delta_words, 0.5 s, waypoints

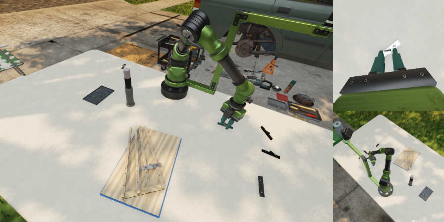R 344 545 494, 0 100 0, 62 0 -79, 25. Camera 562, 6 69 72, 100 -8 0

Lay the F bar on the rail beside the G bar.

R right 0 tipaway 0 close 25
